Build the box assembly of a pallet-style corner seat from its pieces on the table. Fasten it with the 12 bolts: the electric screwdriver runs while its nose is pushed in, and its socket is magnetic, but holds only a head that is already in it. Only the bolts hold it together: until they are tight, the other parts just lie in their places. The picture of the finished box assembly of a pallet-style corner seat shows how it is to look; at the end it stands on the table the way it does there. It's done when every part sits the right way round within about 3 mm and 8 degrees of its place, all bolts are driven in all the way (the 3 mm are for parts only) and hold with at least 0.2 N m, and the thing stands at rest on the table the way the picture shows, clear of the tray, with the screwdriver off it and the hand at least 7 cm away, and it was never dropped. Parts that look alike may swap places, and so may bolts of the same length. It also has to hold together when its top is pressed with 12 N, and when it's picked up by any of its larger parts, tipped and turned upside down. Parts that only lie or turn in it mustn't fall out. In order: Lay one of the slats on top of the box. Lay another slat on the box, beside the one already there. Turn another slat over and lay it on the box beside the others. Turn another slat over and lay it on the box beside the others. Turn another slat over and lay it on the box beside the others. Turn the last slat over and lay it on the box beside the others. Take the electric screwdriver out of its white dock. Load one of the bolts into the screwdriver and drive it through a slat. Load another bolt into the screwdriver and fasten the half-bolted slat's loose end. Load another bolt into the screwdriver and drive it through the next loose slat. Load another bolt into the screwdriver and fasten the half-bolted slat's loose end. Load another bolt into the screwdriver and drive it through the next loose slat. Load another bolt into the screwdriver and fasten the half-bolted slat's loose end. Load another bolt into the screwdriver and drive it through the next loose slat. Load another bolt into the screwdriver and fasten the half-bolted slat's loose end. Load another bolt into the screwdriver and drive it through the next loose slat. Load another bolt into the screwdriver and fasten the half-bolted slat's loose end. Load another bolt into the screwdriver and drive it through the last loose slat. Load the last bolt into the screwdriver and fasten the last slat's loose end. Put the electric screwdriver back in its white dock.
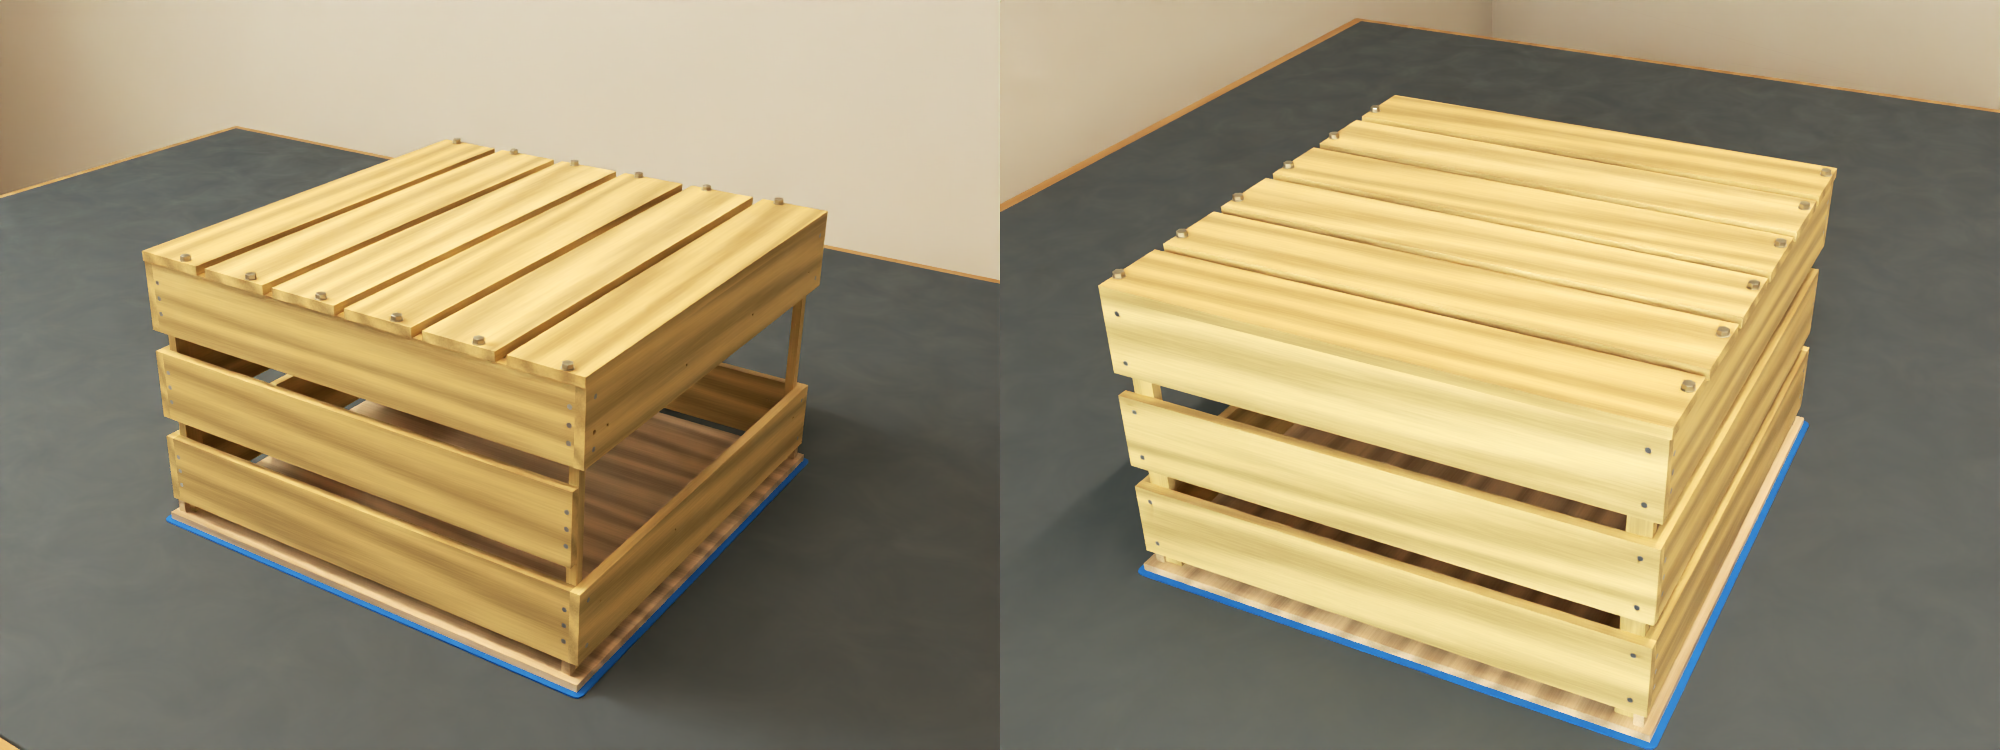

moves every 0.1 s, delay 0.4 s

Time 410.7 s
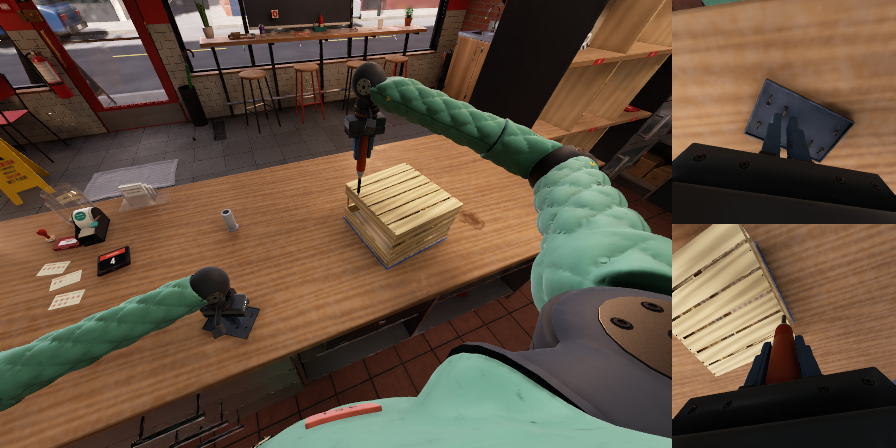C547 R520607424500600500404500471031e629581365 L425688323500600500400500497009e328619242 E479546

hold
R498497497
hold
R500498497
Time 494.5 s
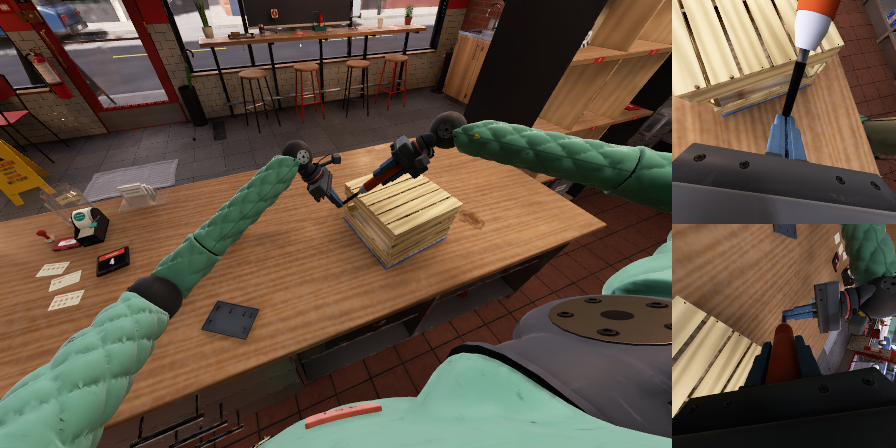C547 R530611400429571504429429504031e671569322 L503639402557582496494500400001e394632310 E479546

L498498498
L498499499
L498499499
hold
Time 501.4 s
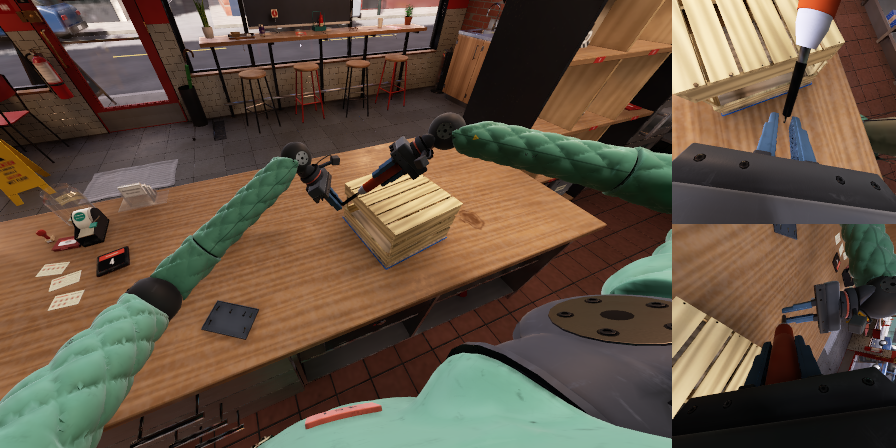C547 R530612400430571503429429504031e671569322 L502640401558582496494500400017e394633309 E479546

R498487508503494483500 L470516475508511504500
R495488511504492478500 L466518469510516506500
R493489512504490475500 L463519466512520508500e466496481
R492490513504489473500 L462520464513523509500
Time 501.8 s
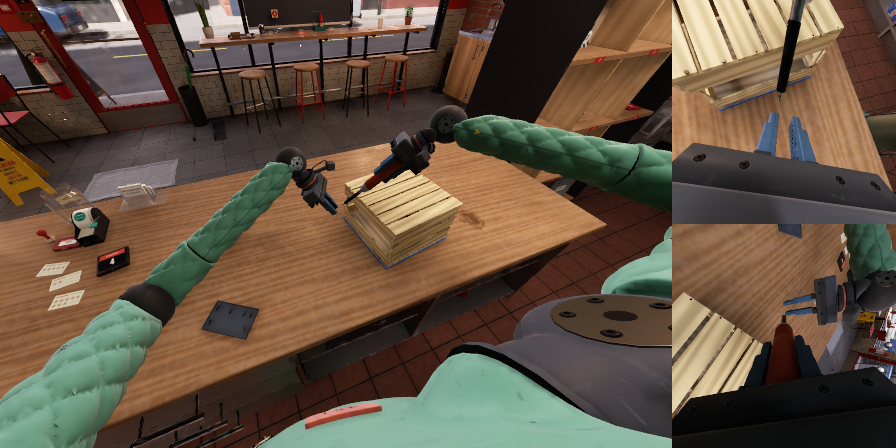C547 R531609401434575503425434502031e670569323 L497643398557582496490502400017e390634306 E479546

R492490514503489474500 L461518464513525509493
R491491512501490476500 L461519463512526509500
R492493511501491480500 L460520462511526510500
R492494509501494485500e468496528 L462520463510526509500
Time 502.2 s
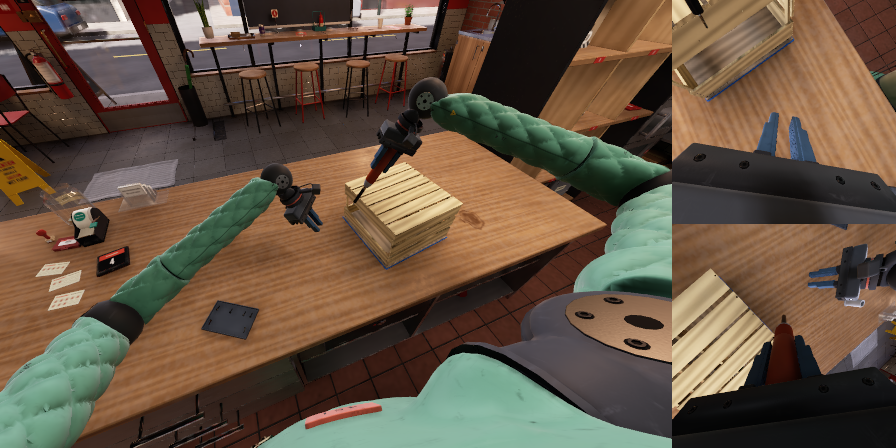C547 R530606405458591501410458490031e658578338 L485651387549587497470514406017e377635296 E479546

R495496506500496491500e479490519 L461520463509527509500
R497497503500498495500e488491511 L461521462508527510500
R498499501 L461521463507527510500
L462520464506527510500
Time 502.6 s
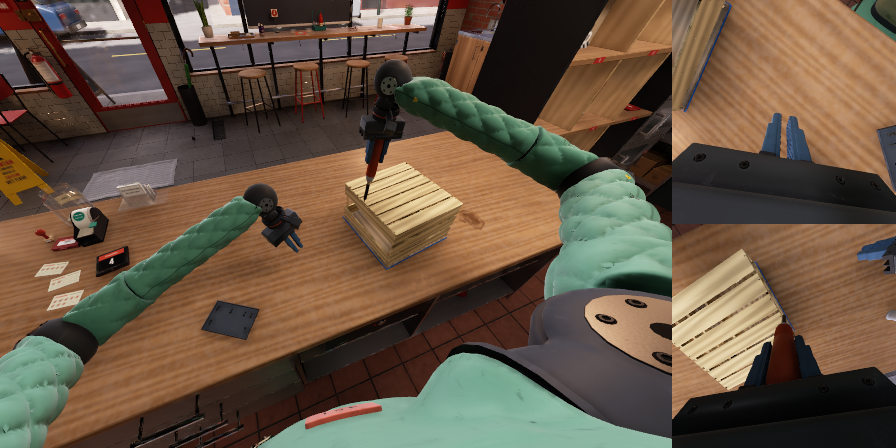C547 R527603411494600500404494474030e641582355 L468661370534594498432523431009e362632284 E479546

L461521464505527510500
L463521466504526509500e475485479
Re496500504 L464522467503525509500
L468521471502522508500
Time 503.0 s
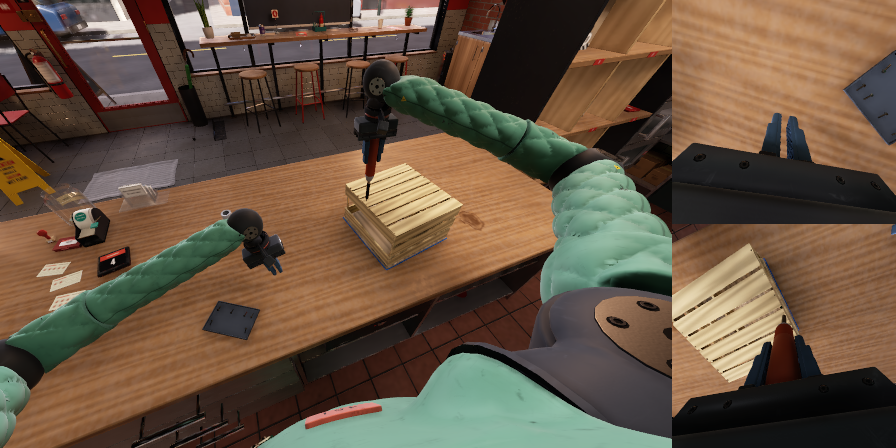C547 R526604413500600500404500472031e637580359 L451672354520598499407518467009e348628272 E479546

L475518476501517506500
L481516481500511504500
L488510487500506503500
L493507492
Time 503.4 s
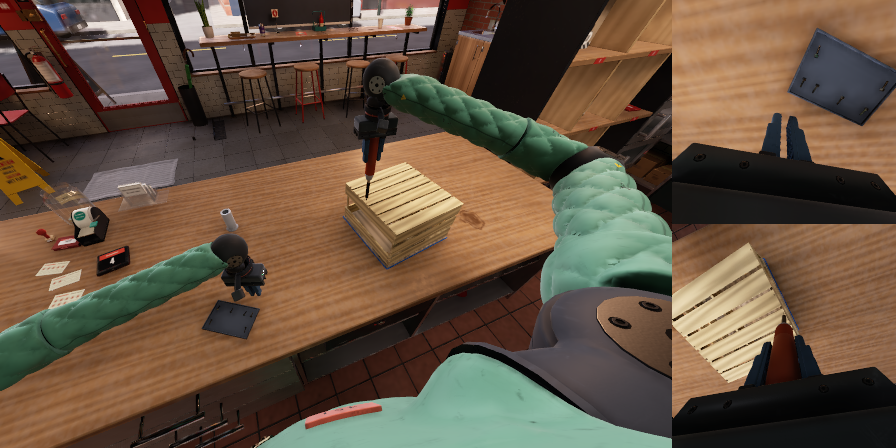C547 R526603413500600500404500472031e637579360 L437679341507600500400507501009e336620261 E479546

L497503496
R499498498
hold
hold
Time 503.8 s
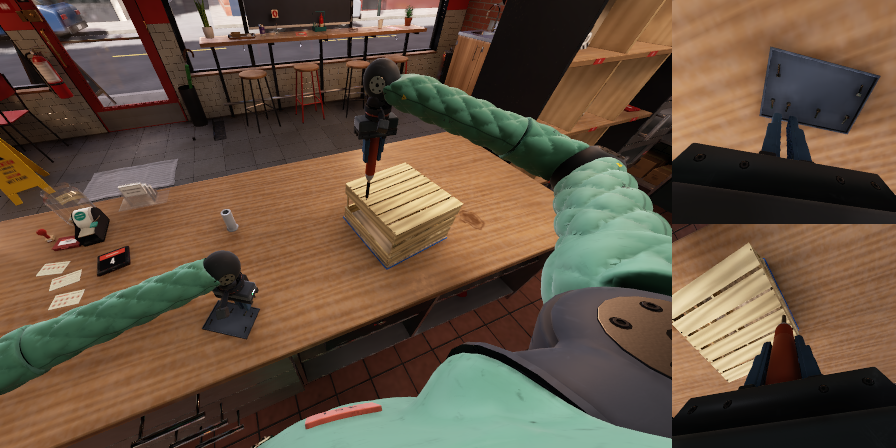C547 R526603414500600500404500472031e637578360 L429687333500600500402500520009e332618254 E479546

hold
hold
hold
hold
L499499499
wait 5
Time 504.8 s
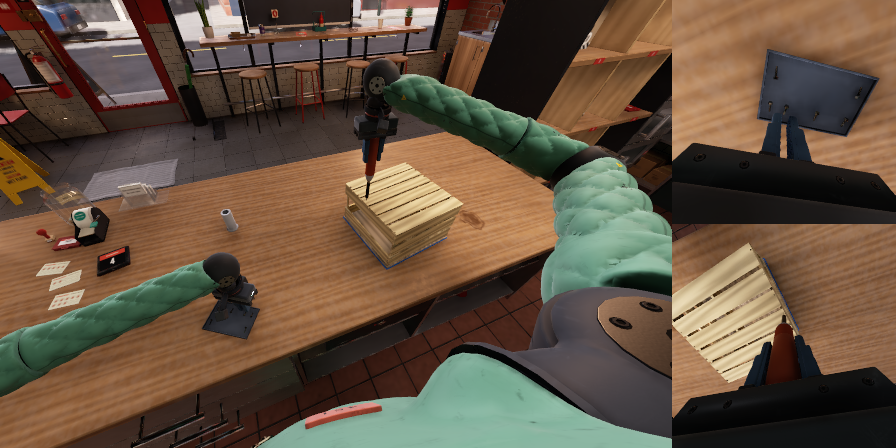C547 R526603414500600500404500472031e637578360 L428688333500600500402500519009e331618253 E479546

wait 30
R500499498
R500500497
R500501497
R500501497
R499502497
R499502498
R500501498
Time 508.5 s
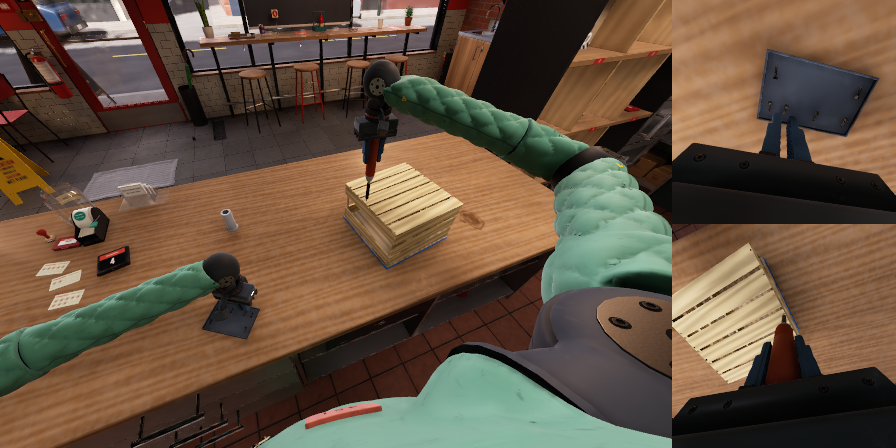C547 R526604413500600500404500472031e637578360 L428688333500600500402500519009e331618253 E479546

R500500498
hold
R500498497
R500498498
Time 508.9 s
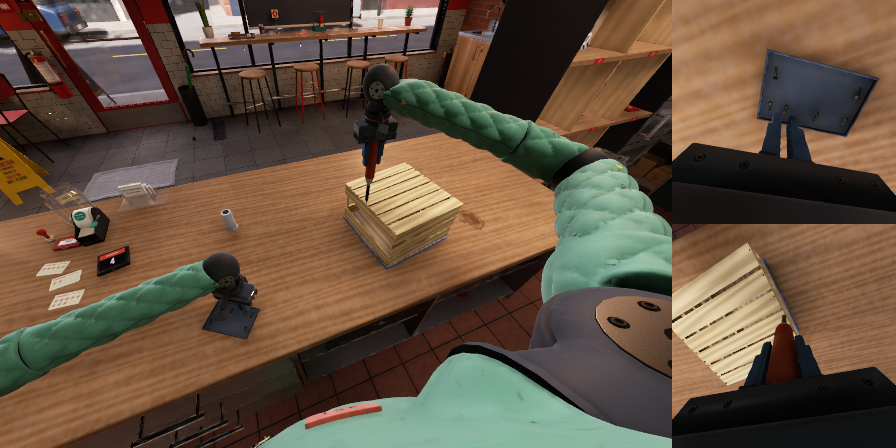C547 R526606413500600500404500472031e638579359 L428688333500600500402500519009e331618253 E479546

R500498499
R500498500
R499498500
R498498499
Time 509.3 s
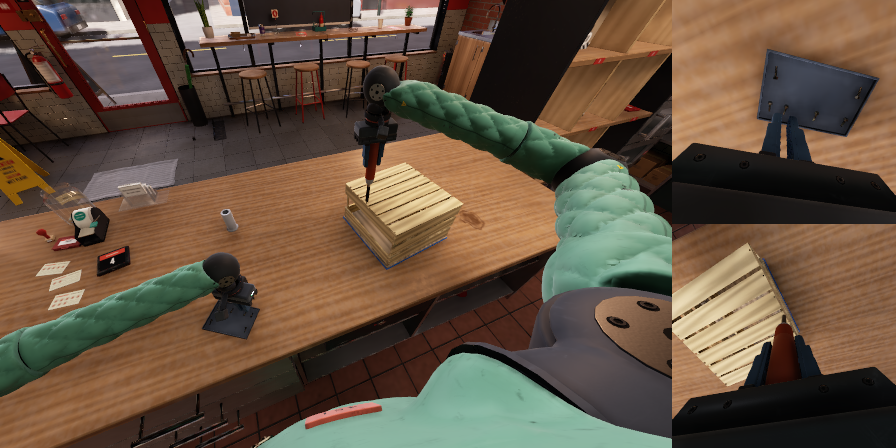C547 R527607413500600500404500472031e638579359 L428688333500600500402500519009e331618253 E479546

hold
R498498498
R499498497
hold
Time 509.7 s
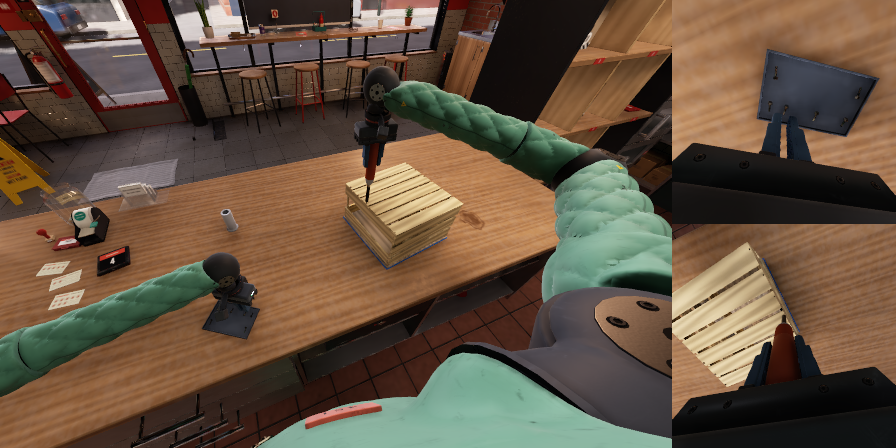C547 R526607413500600500404500472031e638579359 L428688333500600500402500519009e331618253 E479546

R501498497
R501498498
R500498499
R499498500
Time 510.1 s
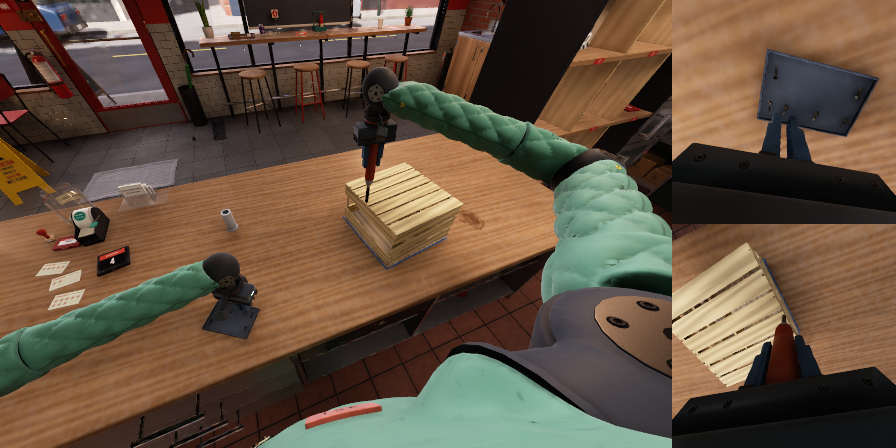C547 R526608413500600500404500472031e638579359 L428688333500600500402500519009e331618253 E479546

R498499499
hold
R499499498
hold
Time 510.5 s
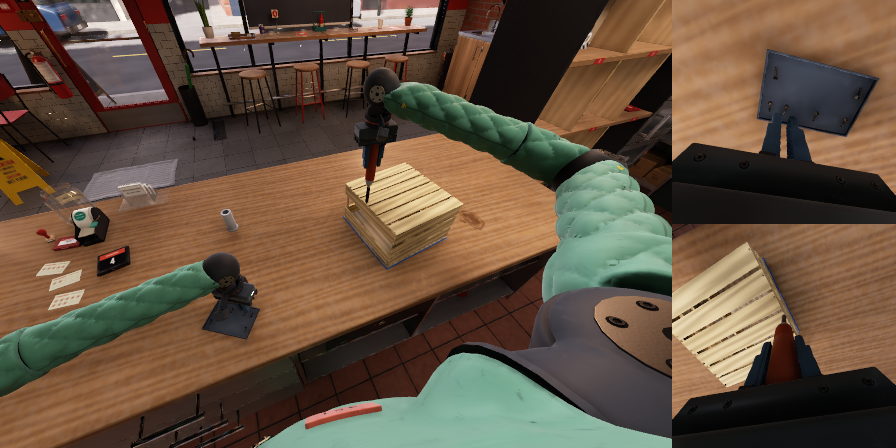C547 R527608413500600500404500472031e638580359 L428687333500600500402500519009e331618253 E479546

R499499499
hold
hold
R500498499
hold
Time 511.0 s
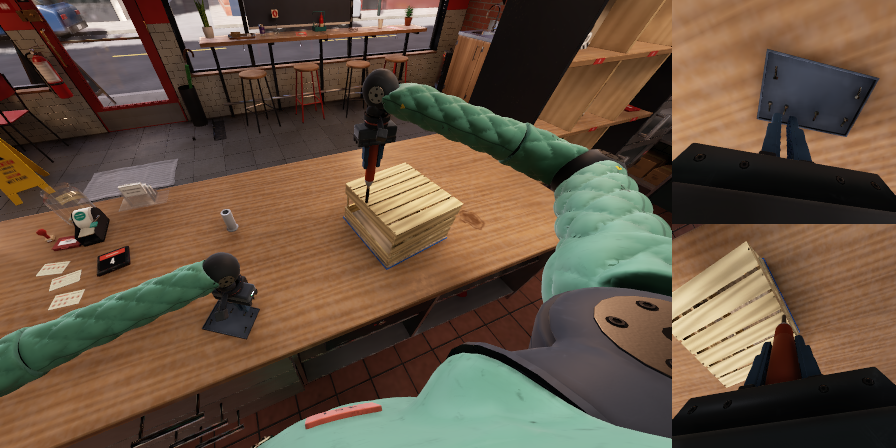C547 R526608413500600500404500472031e638580359 L428688333500600500402500519009e331618253 E479546

hold
R499498498
hold
hold
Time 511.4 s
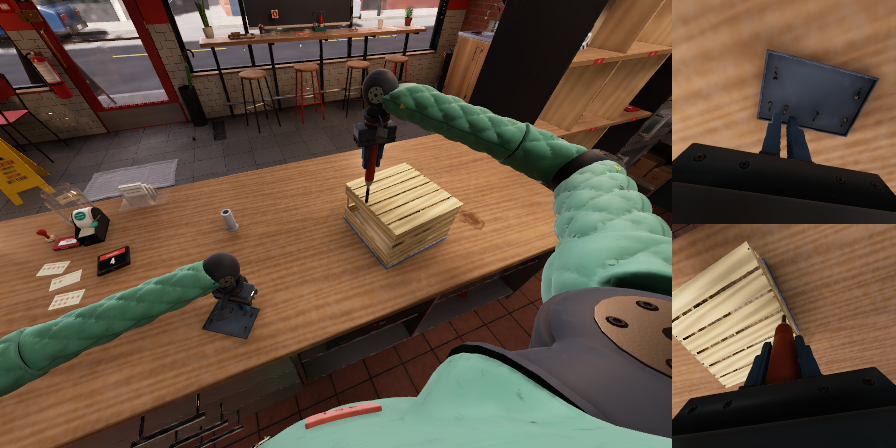C547 R526608413500600500404500472031e638580359 L428688333500600500402500519009e331618253 E479546

Re491518502
hold
hold
hold
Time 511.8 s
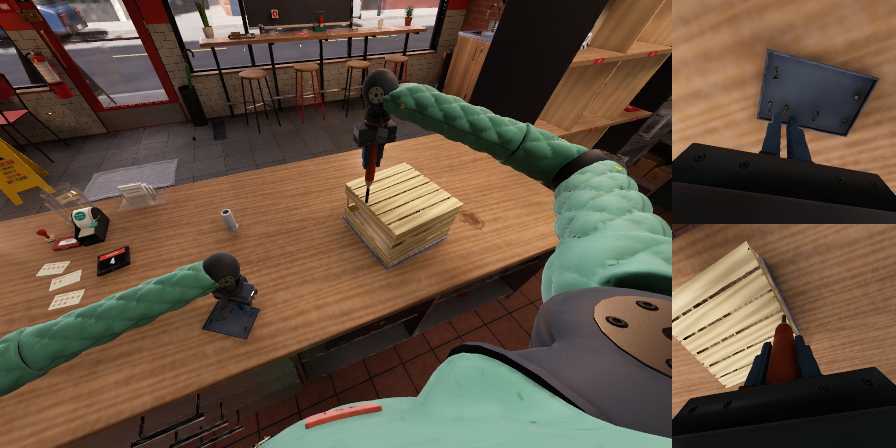C547 R526608413500600500404500472031e638580359 L428688333500600500402500519009e331618253 E479546

hold
R499497499
hold
hold
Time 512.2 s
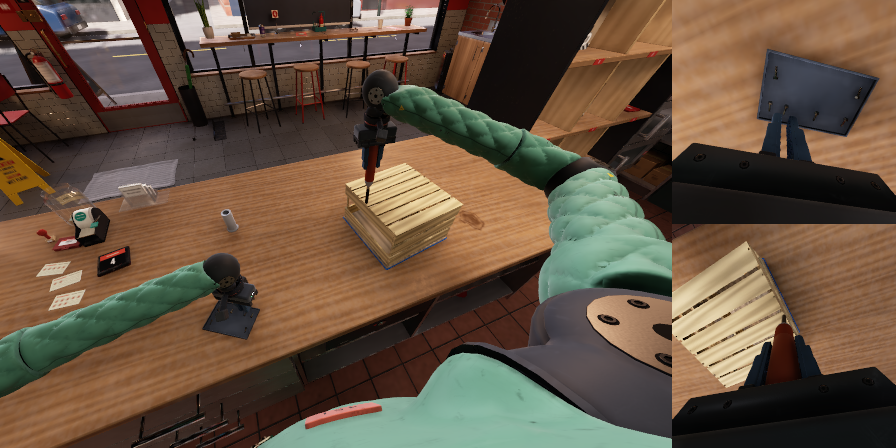C547 R526609413500600500404500472031e637584359 L428688333500600500402500519009e332618253 E479546

R500498498
hold
hold
hold
hold
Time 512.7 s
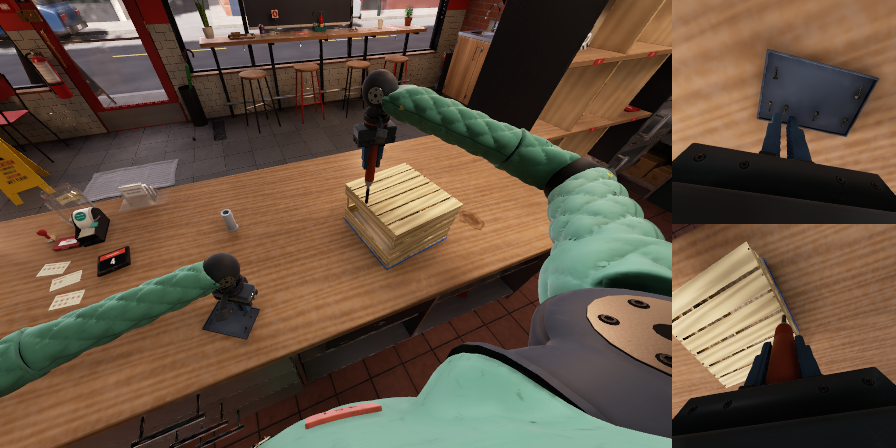C547 R526609413500600500404500472031e636584359 L428688333500600500402500519009e331618253 E479546

hold
hold
hold
hold
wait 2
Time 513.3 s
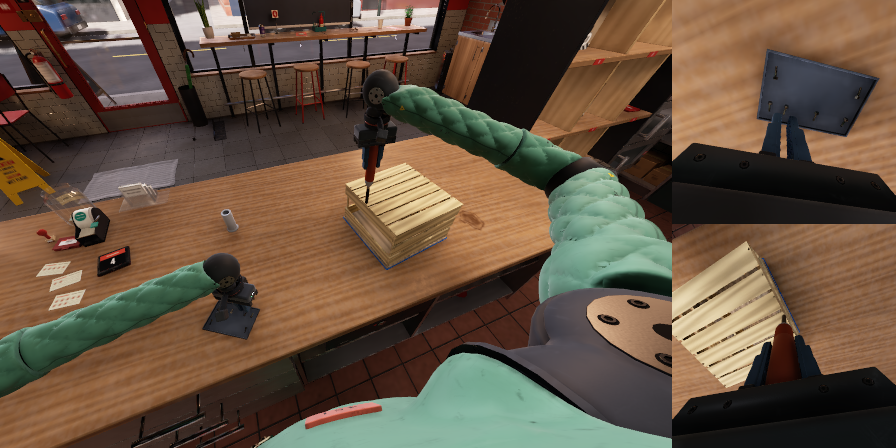C547 R526609413500600500404500472031e637584359 L428688333500600500402500519009e332618253 E479546

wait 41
R499499499 L500501499
R499501499 L500503498500501500500
L500504498
R499502498 L500504498501501500500
L500505499
R500502499 L499505499500501500500
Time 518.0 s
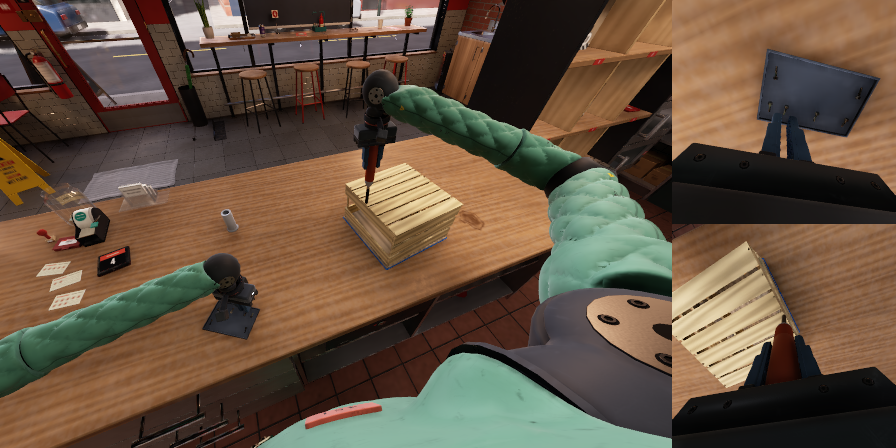C547 R526609413500600500404500472031e637584359 L428689333500600500402500520009e332618253 E479546

L499504499
L500504499
L500503499
L500502499
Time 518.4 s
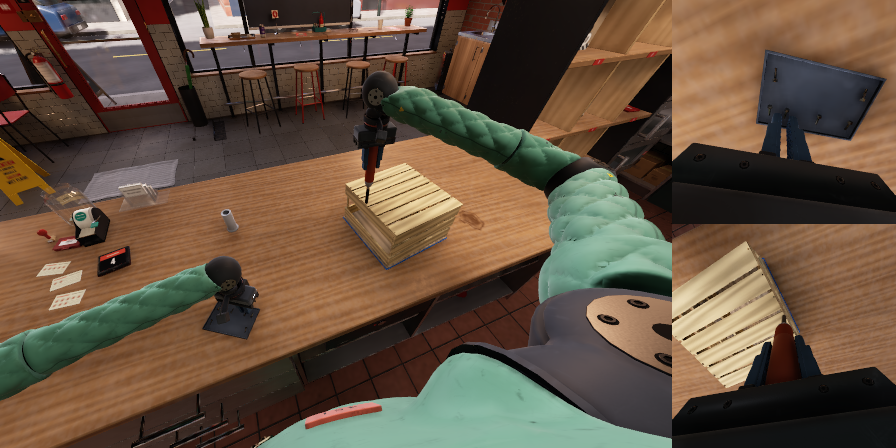C547 R526609413500600500404500472031e637584359 L428691333500600500402500521009e332619253 E479546

hold
hold
L500500499500500500491
hold
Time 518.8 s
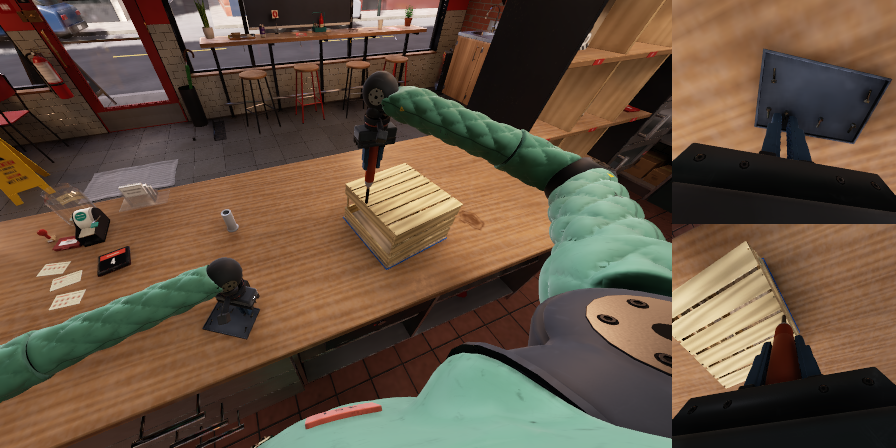C547 R526610413500600500404500472030e637584359 L428693333500600500402500521009e332620253 E479546

hold
hold
hold
hold
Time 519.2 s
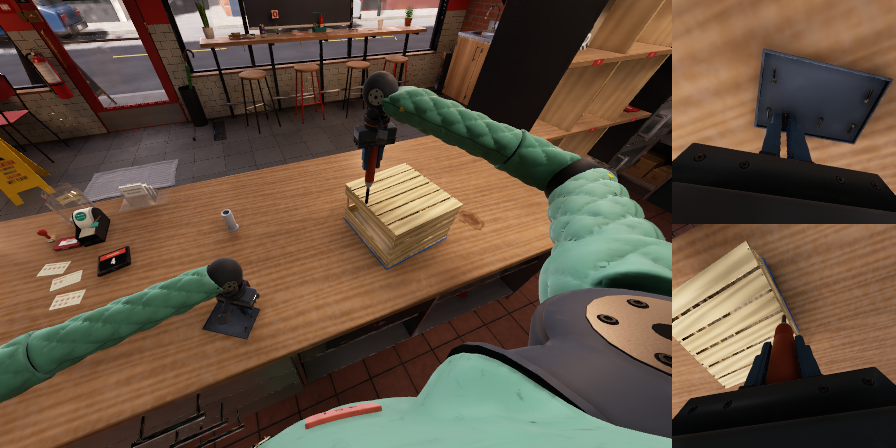C547 R526610413500600500404500472031e637584359 L428693333500600500402500521009e332620253 E479546

hold
hold
hold
hold
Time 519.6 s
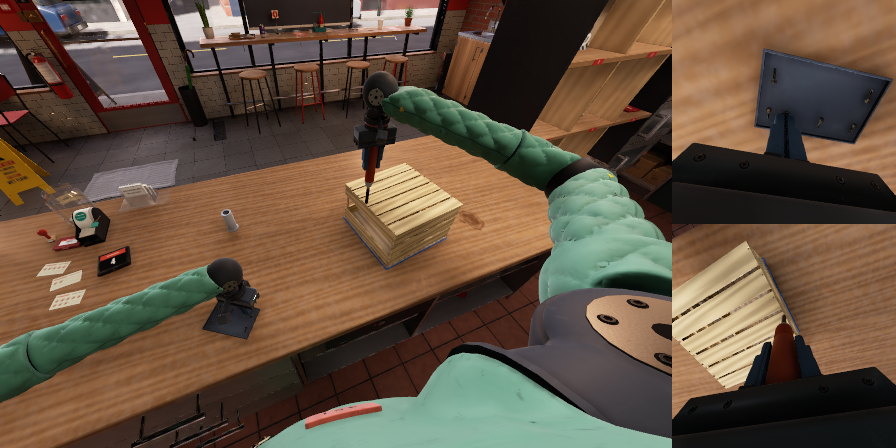C547 R526610413500600500404500472031e637584359 L428693333500600500402500521002e332620253 E479546

hold
hold
R499501499
hold
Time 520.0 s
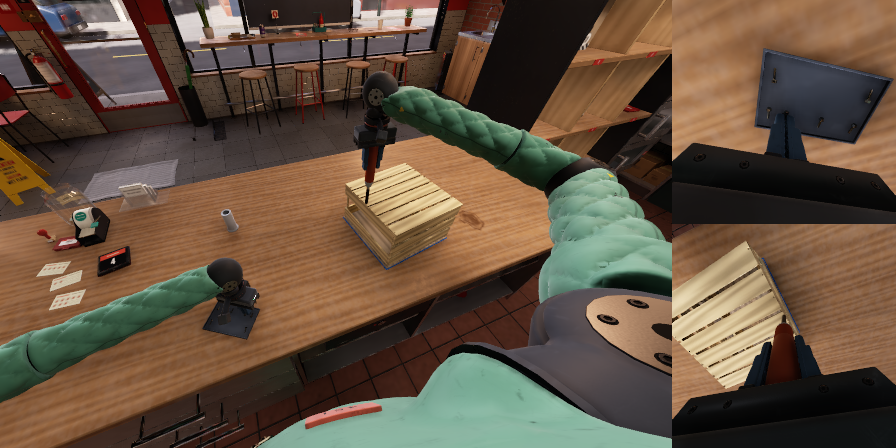C547 R526610413500600500404500472031e637584359 L428693333500600500402500521002e332620253 E479546

R499501498
hold
hold
hold
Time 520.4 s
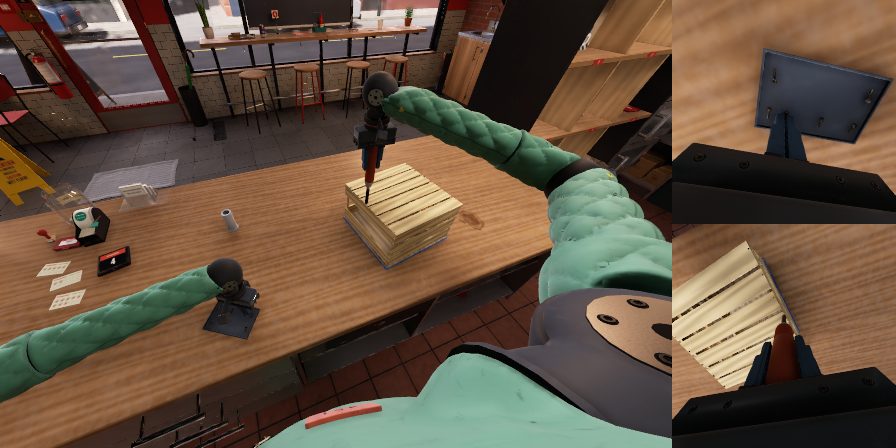C547 R526610413500600500404500472031e637585359 L428693333500600500402500521002e332620253 E479546

hold
R500502499
hold
R499501498
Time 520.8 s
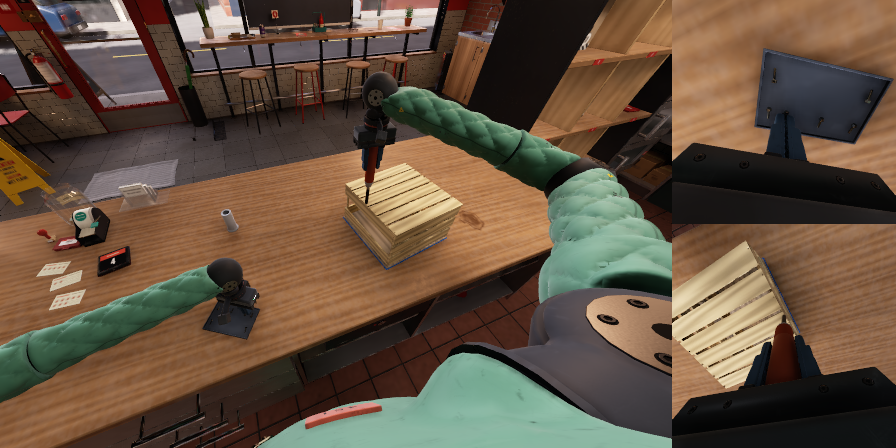C547 R526610413500600500404500472031e637585359 L428693333500600500402500521002e332620253 E479546

R499501498
hold
hold
hold
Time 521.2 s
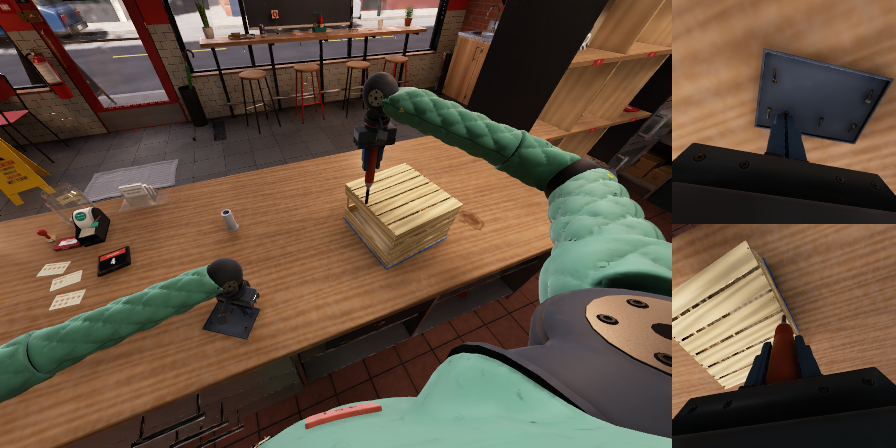C547 R526610413500600500404500472031e637585359 L428693333500600500402500521002e332620253 E479546

hold
hold
hold
hold
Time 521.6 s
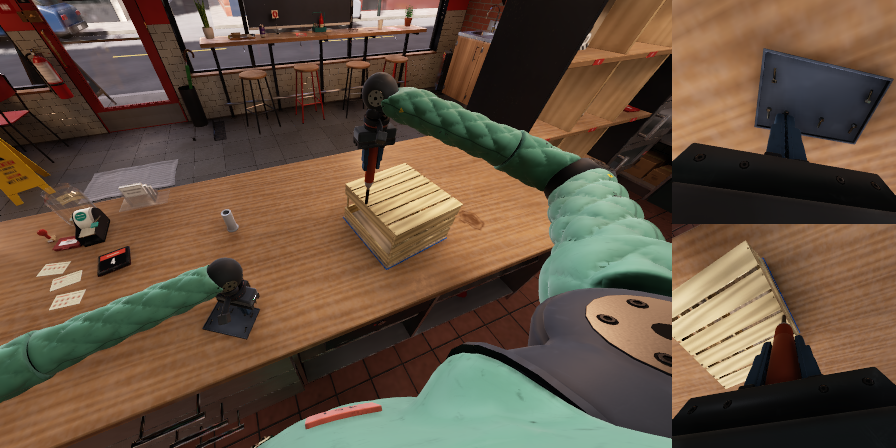C547 R526610413500600500404500472031e637585359 L428693333500600500402500521002e332620253 E479546

hold
hold
R499501499
hold
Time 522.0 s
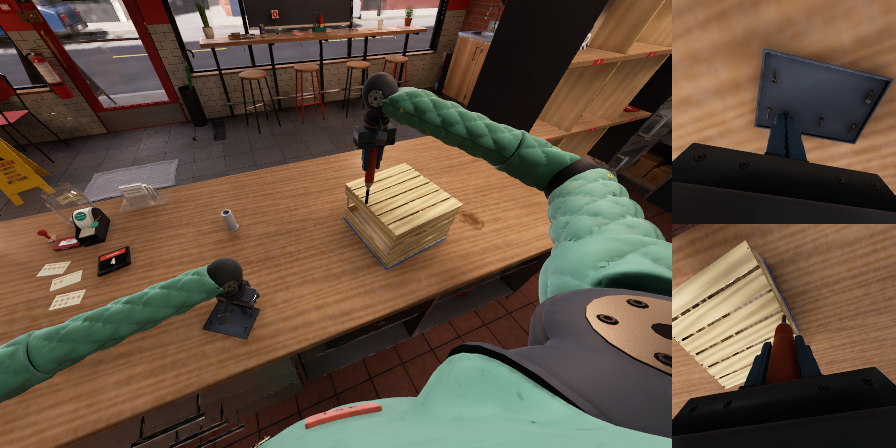C547 R526610413500600500404500472031e637585359 L428693333500600500402500521002e332620253 E479546

hold
R499502498
hold
hold
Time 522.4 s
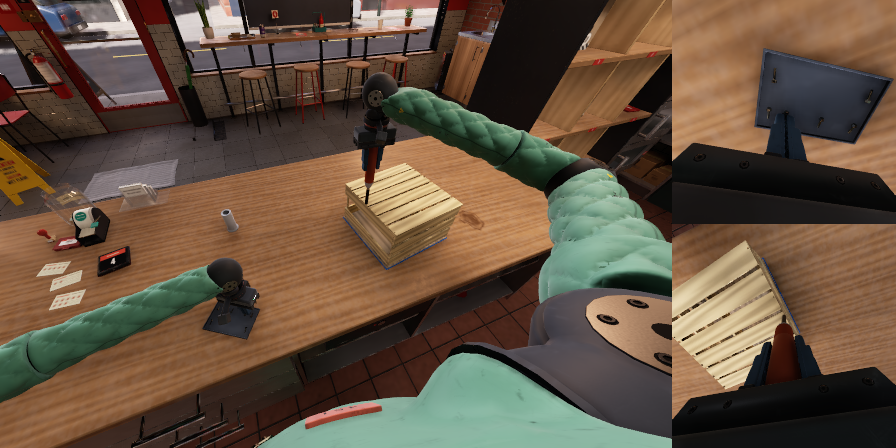C547 R526610413500600500404500472031e637585359 L428693333500600500402500521002e332620253 E479546

hold
hold
hold
hold
